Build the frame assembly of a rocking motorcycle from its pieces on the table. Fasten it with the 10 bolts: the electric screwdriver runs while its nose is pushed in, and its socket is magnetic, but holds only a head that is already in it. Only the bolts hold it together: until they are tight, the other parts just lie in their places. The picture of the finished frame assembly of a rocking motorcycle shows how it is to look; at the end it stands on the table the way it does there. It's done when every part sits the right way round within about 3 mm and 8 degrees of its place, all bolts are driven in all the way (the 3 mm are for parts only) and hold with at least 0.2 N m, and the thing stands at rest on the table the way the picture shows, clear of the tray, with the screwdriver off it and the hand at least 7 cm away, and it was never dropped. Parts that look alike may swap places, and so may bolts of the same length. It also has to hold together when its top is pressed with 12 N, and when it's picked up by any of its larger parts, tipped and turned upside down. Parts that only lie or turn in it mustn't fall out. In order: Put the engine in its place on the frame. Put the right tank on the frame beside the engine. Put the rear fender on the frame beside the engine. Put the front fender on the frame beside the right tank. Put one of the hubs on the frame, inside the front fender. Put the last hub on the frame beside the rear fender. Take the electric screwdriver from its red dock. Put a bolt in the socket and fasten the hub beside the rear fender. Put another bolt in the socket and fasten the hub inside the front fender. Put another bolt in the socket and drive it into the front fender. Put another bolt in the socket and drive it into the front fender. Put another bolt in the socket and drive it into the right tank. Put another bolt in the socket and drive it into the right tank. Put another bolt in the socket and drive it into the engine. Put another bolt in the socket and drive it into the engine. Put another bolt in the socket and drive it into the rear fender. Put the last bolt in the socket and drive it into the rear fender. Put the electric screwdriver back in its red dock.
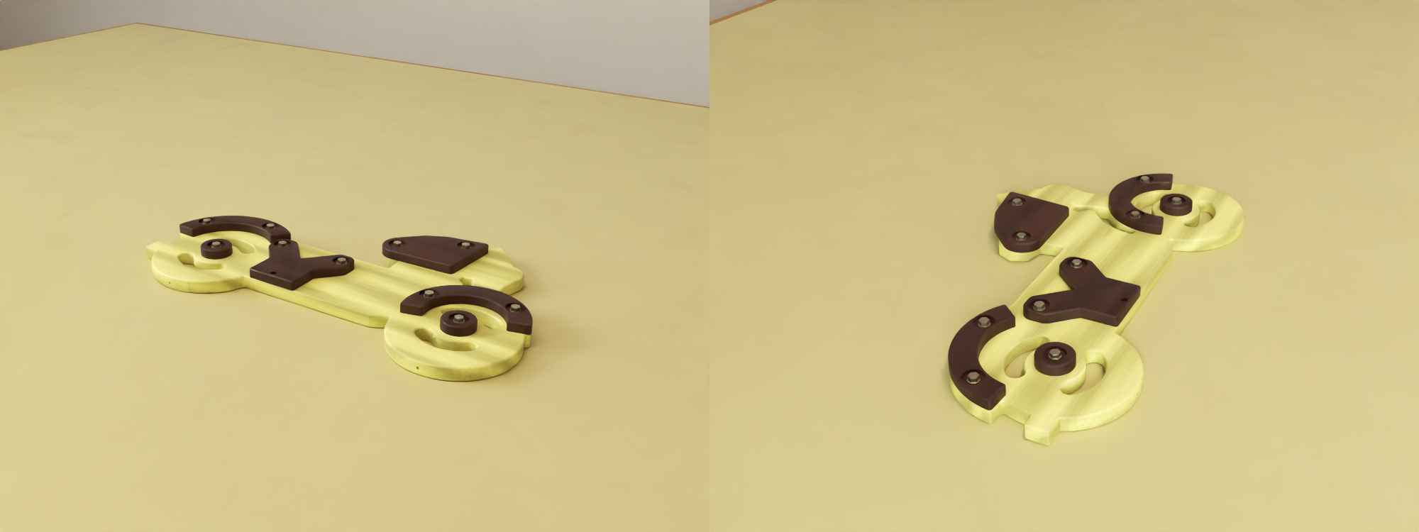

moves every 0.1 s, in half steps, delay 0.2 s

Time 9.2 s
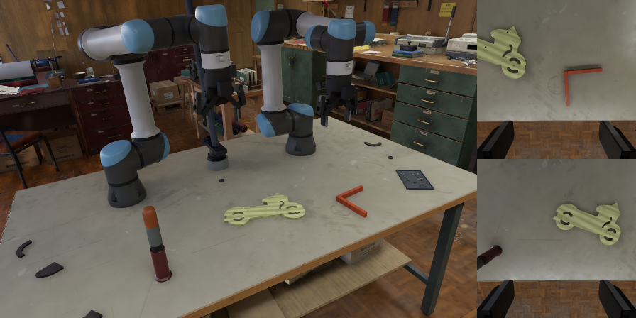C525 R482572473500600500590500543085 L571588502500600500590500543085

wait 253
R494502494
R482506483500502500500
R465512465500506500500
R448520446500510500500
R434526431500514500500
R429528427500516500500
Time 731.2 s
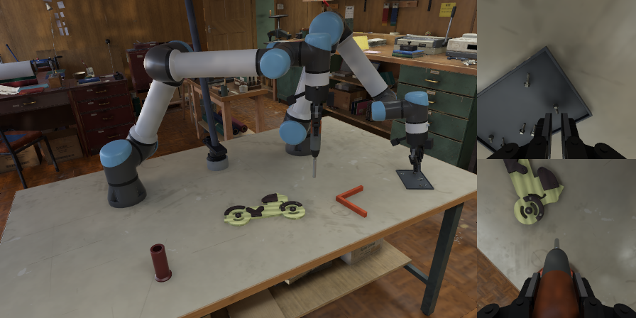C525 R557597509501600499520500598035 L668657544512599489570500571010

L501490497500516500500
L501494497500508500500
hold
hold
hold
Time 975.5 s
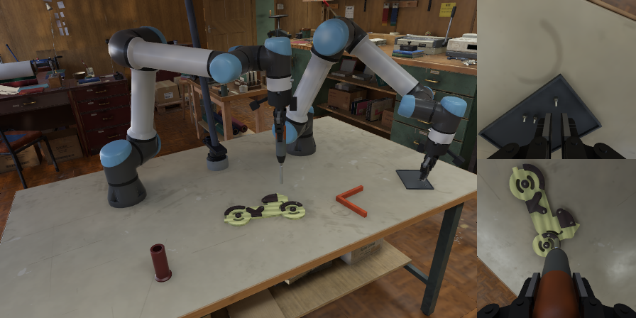C525 R527597502501600499520500598035 L664655524489599511429500429009

L500512500
L500512500
L500512500
L500512500
L500510500
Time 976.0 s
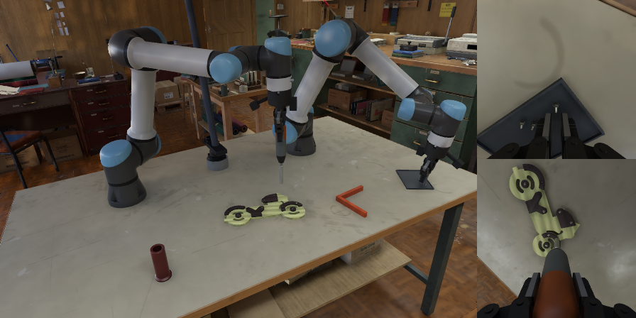C525 R527597502501600499520500598035 L664659524489599511430500429009

L500506500
L500504500
L500504500
L500504500
L500506500
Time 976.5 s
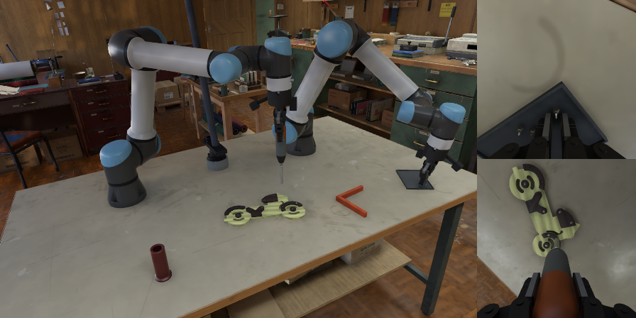C525 R527597502501600499520500598035 L664660524489599511430500429009

L500500500
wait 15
L500500500500500500495
L500500500500500500495
hold
hold
hold
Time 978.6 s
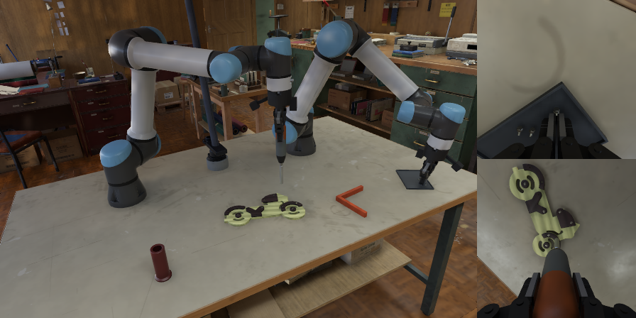C525 R527597502501600499520500598035 L664660524489599511430500429002

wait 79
L500498500
L500484500499502503500
L496464499497506505500
L477444495495520510500
L452434489493536517500
L429444484491546522500
L411464482488550527500
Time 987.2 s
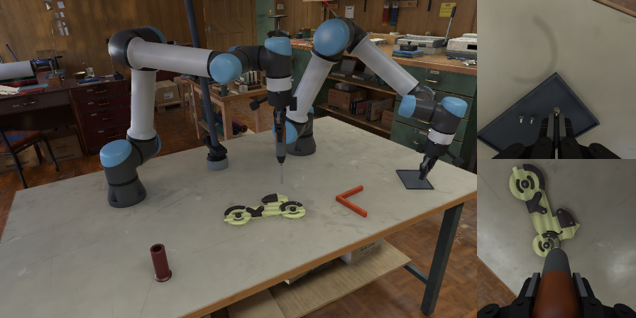C525 R527597502501600499520500598035 L660652523485598510423494437002

L402482480485554530500
L400492479483556531500
L400498479481556532500
L404502478477556533500
L404504478476556534500
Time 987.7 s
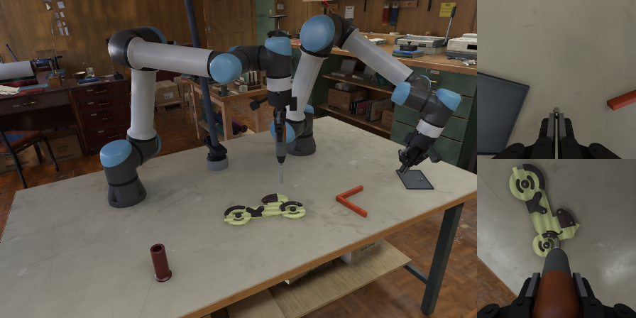C525 R527597502501600499520500598035 L636644518466593510407468482002

L404504480474554534500
L404504480472554535500
L407506481470552536500
L404504480468550536500
L404504480466548537500
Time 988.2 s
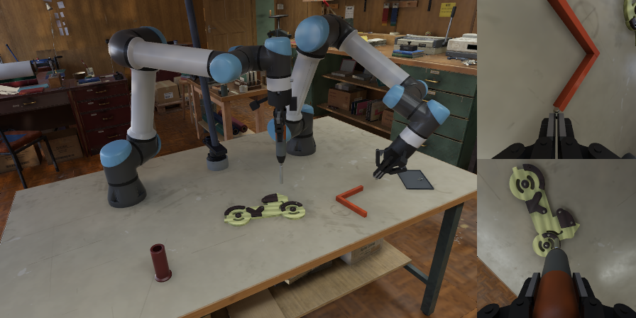C525 R527597502501600499520500598035 L610645512444582513426444538002

L402504480464546538500
L402504480464544538500
L402504478464540536500
L399506477464538536500
L400506479464534536500
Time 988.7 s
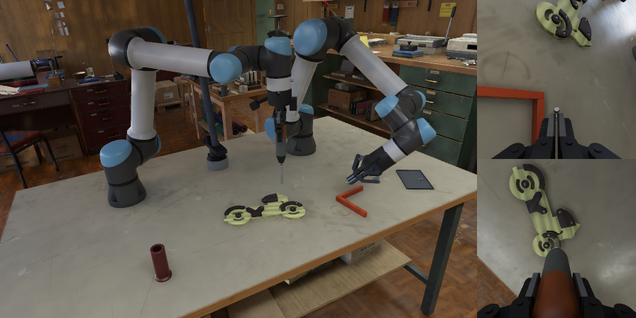C525 R527597502501600499520500598035 L584646507426565518471446579002

L400506479464530536500
L396504480463526534500
L395504483464522531500
L396504485467518528500
L395504489469516527500
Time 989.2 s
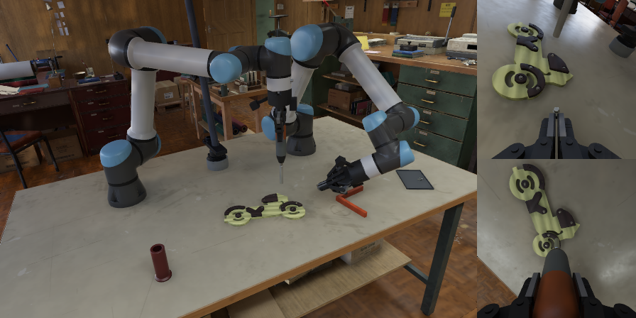C525 R527597502501600499520500598035 L557647502415547523510473596002

L407504494474512524500
L422502501482508517500
L446500503491504510500
L470500504
L488500502498498501500
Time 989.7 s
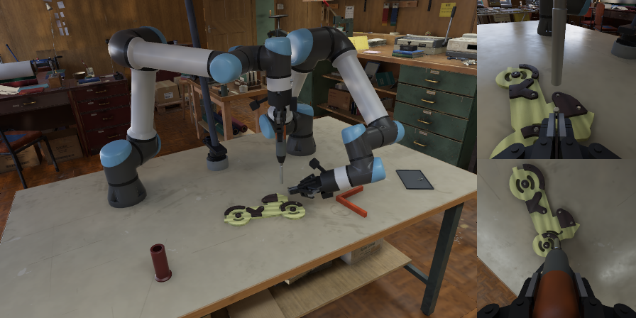C525 R527597502501600499520500598035 L534648500410536524525497597002

L496500501
hold
hold
hold
hold
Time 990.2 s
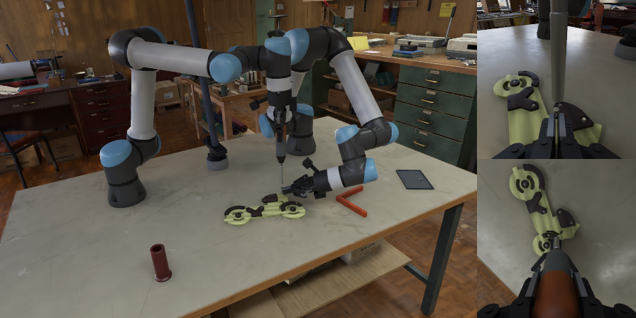C525 R527597502501600499520500598035 L530648501409535524525499597002

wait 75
R500502500500498500500
R500508500500494500500
R499510498500492500500
R499510498500492500500
R500508500500492500500
R500506500500492500500
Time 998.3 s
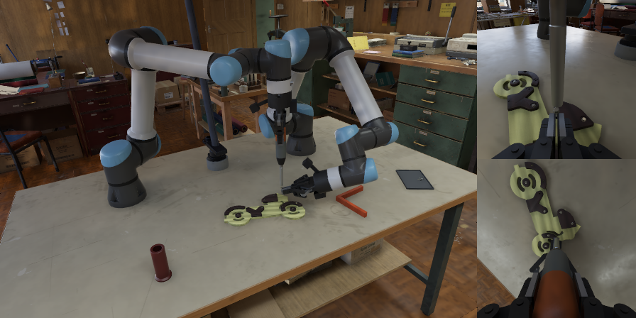C525 R527599502501600500515500599035 L530648501409535524525499597002

R500504500500502500500
R500502500500518500500
R500500500500528500500
R500500500500530500500
R500500500500532500500
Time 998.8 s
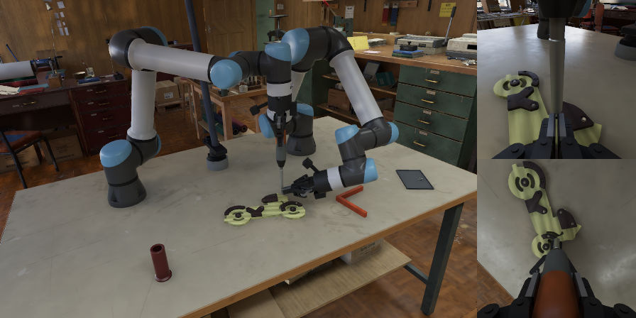C525 R527601502501600500520500598035 L530648501409535524525499597002

R500498500500532500500
R498498501500512500500 L500498500
R498500501500486500500
R500500500500472500500
R500502500500472500500
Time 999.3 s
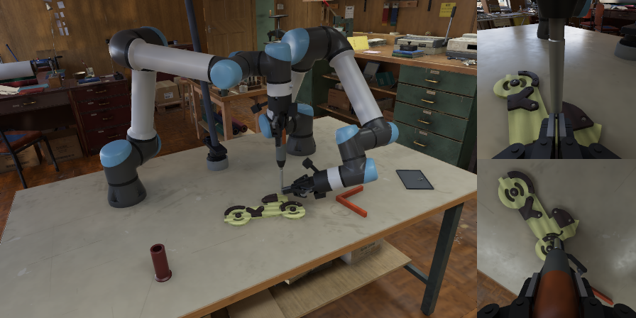C525 R526601502501600499537500593035 L530648501409535524525499597002

R500502500
R500502500500502500500
R500502500500506500500
hold
R500502500
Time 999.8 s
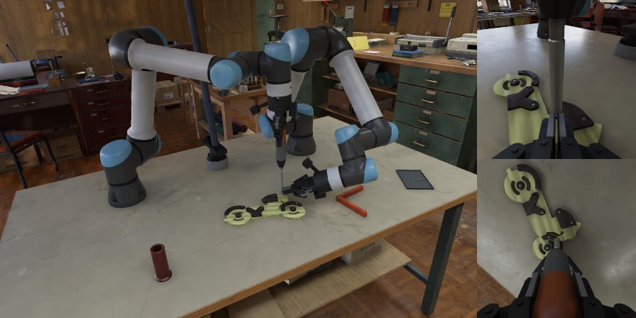C525 R526601502501600499527500596035 L530648501409535524525499597002

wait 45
R500500500500496500500
R500496500500482500500
R500494500500470500500
R500496500500466500500 L500500500501500502500
R500498500500478500500 L500500500
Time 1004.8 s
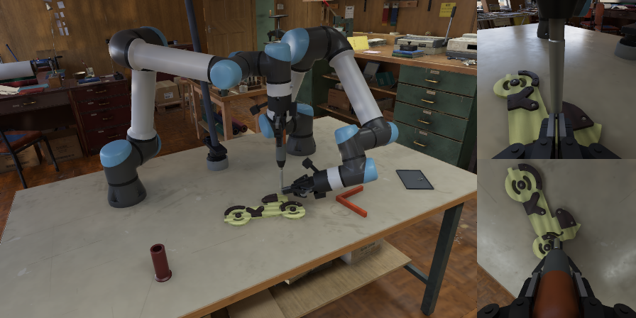C525 R526601502501600499522500598035 L530648501409535524525499597002

R500500500500506500500
R500500500500532500500
R500500500500544500500
R500500500500548500500
R500500500500548500500
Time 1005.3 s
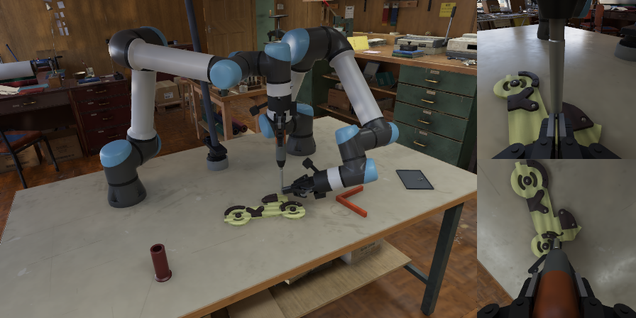C525 R526601502501600499517500599035 L530648501409534524525499597002

R500500500500534500500
R500500500500496500500
R500500500500466500500
R500500500500456500500
R500502500500466500500
